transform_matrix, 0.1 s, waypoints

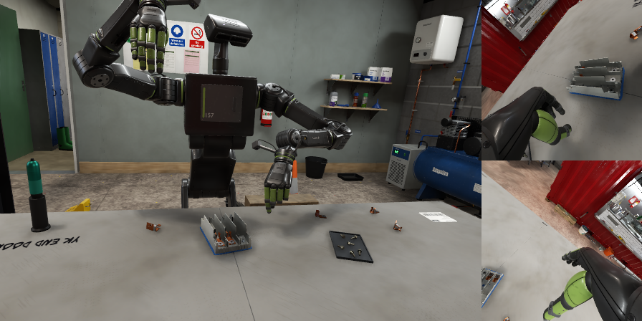R 515 -216 469, 0 0 -100, 100 0 0, 96, tips 15 -12 123, 21 106 124, 4 106 125, -13 107 122, -28 104 102. L 460 110 86, 1 0 -100, -84 54 -1, 11, tips 15 -28 124, 15 -66 126, 7 -44 74, -10 -40 66, -22 -39 60. Base. Camera 1237 -176 441, -94 22 -25, 21 98 6
right matrix: -0.003 1.000 -0.004 0.515 1.000 0.003 0.003 -0.216 0.003 -0.004 -1.000 0.469; gripper: 0.096; thumb: 0.015 -0.012 0.123; index: 0.021 0.106 0.124; middle: 0.004 0.106 0.125; ring: -0.013 0.107 0.122; little: -0.028 0.104 0.102
left matrix: -0.540 -0.841 0.007 0.460 -0.841 0.540 -0.001 0.110 -0.003 -0.007 -1.000 0.086; gripper: 0.011; thumb: 0.015 -0.028 0.124; index: 0.015 -0.066 0.126; middle: 0.007 -0.044 0.074; ring: -0.010 -0.040 0.066; little: -0.022 -0.039 0.060
base: 0.000 0.000 0.000

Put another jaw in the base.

right matrix: -0.003 1.000 -0.003 0.515 1.000 0.003 0.003 -0.216 0.003 -0.003 -1.000 0.469
left matrix: -0.800 -0.600 -0.004 0.437 -0.600 0.800 -0.002 0.172 0.005 0.001 -1.000 0.080; index: 0.015 -0.066 0.125
base: 0.000 -0.001 0.001
